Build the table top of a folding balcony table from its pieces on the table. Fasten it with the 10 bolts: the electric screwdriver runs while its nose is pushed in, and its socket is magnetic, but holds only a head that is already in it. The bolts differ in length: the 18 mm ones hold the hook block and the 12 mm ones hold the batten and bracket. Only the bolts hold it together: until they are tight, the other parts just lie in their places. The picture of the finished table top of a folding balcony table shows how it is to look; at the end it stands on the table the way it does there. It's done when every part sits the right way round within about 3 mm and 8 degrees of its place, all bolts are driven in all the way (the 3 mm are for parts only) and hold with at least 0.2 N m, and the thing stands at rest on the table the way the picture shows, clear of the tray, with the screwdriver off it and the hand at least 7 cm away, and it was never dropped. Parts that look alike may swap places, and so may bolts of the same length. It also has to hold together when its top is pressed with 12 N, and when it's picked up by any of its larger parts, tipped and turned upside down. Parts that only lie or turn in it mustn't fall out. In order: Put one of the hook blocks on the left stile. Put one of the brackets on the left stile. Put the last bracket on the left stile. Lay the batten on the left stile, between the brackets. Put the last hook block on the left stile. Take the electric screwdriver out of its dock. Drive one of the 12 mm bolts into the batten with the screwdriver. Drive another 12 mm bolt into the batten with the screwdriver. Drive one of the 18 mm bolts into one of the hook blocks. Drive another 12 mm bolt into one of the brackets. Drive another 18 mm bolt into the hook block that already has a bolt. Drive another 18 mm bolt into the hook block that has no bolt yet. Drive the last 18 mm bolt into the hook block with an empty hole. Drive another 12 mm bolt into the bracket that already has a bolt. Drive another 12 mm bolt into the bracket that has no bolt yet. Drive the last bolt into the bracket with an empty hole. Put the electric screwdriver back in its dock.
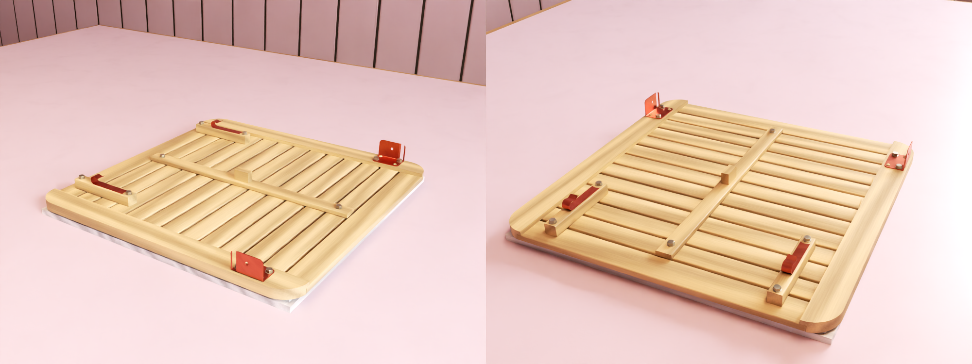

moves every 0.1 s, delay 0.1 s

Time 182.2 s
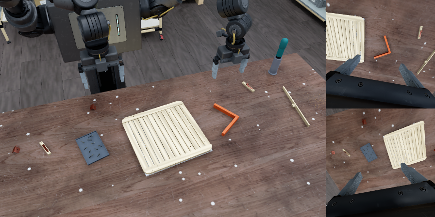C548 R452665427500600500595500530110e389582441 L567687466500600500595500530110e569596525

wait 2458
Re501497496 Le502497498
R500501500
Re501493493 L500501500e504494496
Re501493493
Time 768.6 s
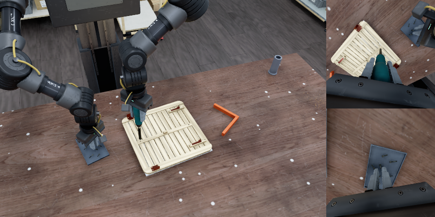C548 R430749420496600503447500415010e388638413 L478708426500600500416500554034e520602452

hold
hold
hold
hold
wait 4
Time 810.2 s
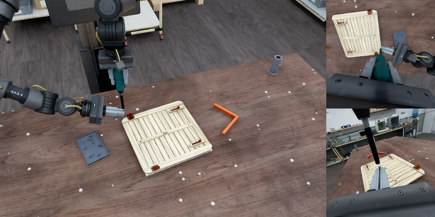C548 R463714438597522506506500400002e345661427 L463674438500600500400500492034e516579455

L500506500
L500504501500502500500
L500501501500508500500e497497500
L500500500500517500500
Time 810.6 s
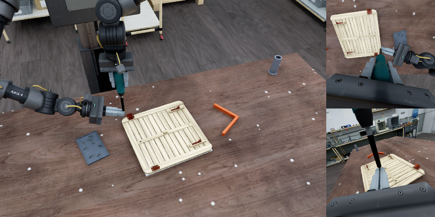C548 R463714438597522506506500400002e345661427 L463677437500600500400500496034e516581455

L499499500500527500500
L499499500500535500500
L499499500500542500500
L500499501500545500500
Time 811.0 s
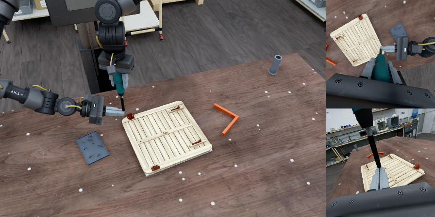C548 R463714438597522506506500400002e345661427 L463677437500600500405500531034e515580455

L500499501500546500500e495490503
L500499501500546500500
L500499501500545500500
L500499501500546500500
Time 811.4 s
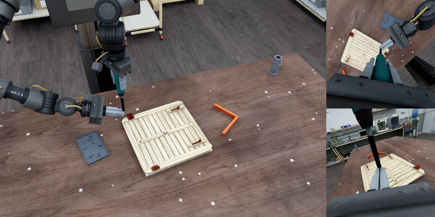C548 R463714438597522506506500400002e345661427 L463677438500600500440500580034e513577456

L500500501500546500500
L500500501500546500500e493490502
L500499501500545500500
L500498501500543500500
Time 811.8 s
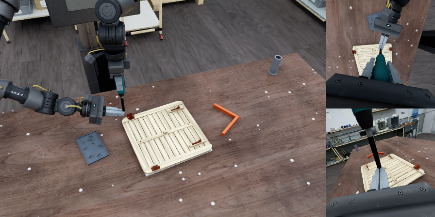C548 R463714438597522506506500400002e345661427 L463677438500600500504500600034e511573456

L500499501500542500500
L501500500500536499500
L501500500500517500500
L500501500500498499500
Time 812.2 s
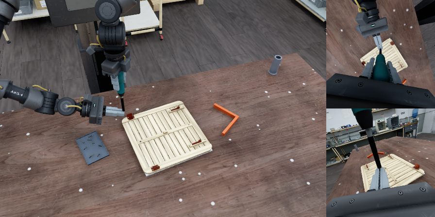C548 R463714438597522505506500400002e345661427 L463677438500600500547500589034e510571457

L500500500500489499500
L500499500500491499500
L500498500499495500500
L500497501
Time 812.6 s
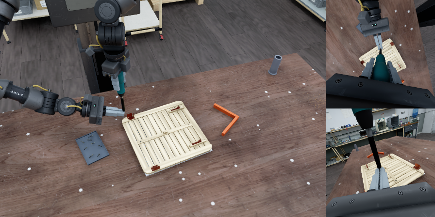C548 R463714438597522506506500400002e345661427 L463677438500600500537500593034e510572457

hold
hold
hold
hold
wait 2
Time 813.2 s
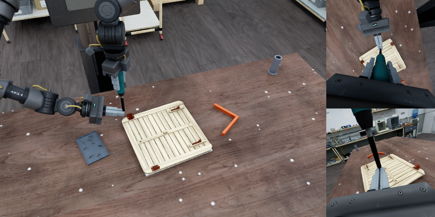C548 R463714438597522506506500400002e345661427 L463677438500600500536500593034e510572457

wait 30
R500500500500500500514
R500500500500500500508
hold
hold
hold
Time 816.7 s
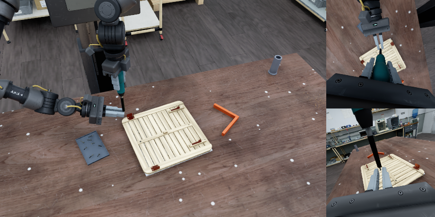C548 R463714438597522506506500400010e345661427 L463677438500600499536500593034e510571457

R496500500
R491500500
R481500499499500501500 L501495500
R473499498499500502500 L502490501500499500500
R468502494495499507500 L510486502500497500500
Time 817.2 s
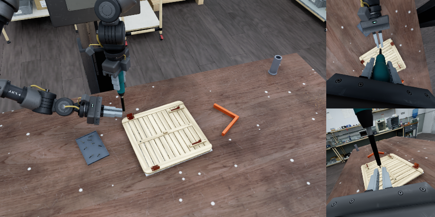C548 R460715438597522506506499400010e343660428 L463676438500600500536500593034e510571457

R467507489491498514500 L521487505501494500500
R470511484487496521500 L535492506501490500500e530491512
R474513480485494525500 L545498507500487500500
R478514480484492528500 L552504509500485500500
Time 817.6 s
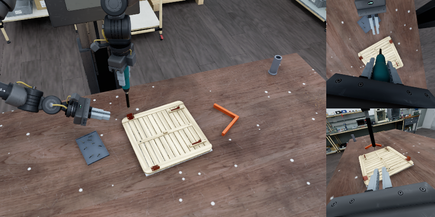C548 R447717434592538504509490401010e334651425 L470672439500600500529500596034e517568460

R480514479484491529500e519458475 L556509511500484500500
R482514480485489529500 L557513511500484500500
R482516479485488530500 L556516510500484500500
R483517479487487530500e540474480 L555519509500484500500
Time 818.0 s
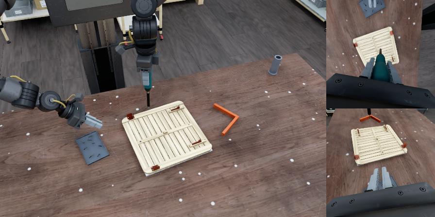C548 R440722426572569503526476406010e339635416 L490675443500600500509500600034e535570466

R484518479488486530500 L554521509500484500500e547526522
R485519479490486530500e554483486 L552524509500485500500e546532523
R485520479491485530500e558490490 L550526508500485500500e544537523
R486523480493485530500 L548532508500486500500
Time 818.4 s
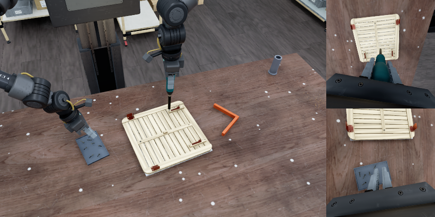C548 R433729418541591500551477417010e356626410 L511683446500600500488500599034e553579475

R487525480494485529500e564504500 L543535507500487500500
R490527484496488524500e555515505 L534537506500490499500e523538516
R493529489498491518500 L524536505500493499500
R496527495499495511500 L513531503500496500500
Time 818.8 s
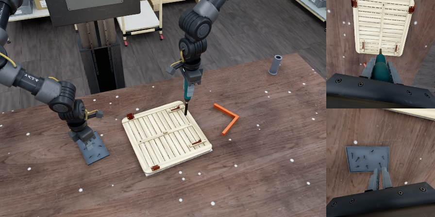C548 R428738410506600497572493431010e377628409 L528697448500600500471500596034e565593482

R498522499 L505524501
R499516500500499502500 L501516501
R500511500 L499509500e501512500
R501506501e501507502 L499504500
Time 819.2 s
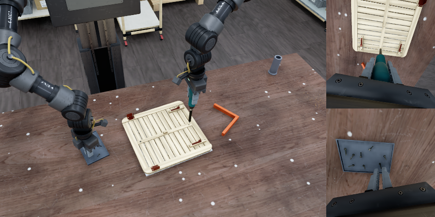C548 R427747409497600496575500434010e385634412 L532707449500600500468500595034e567602484

hold
R500501501
hold
hold
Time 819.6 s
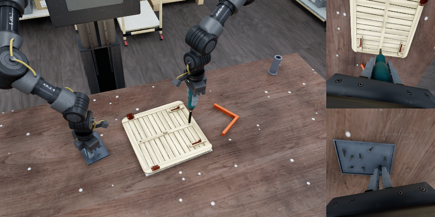C548 R427748409497600496575500434010e386636412 L532709449500600500468500595034e568605484

hold
hold
hold
hold
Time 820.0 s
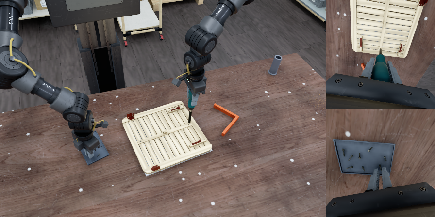C548 R427749409496600496575500434010e386636412 L532709449500600500468500595034e568605484

hold
hold
hold
hold
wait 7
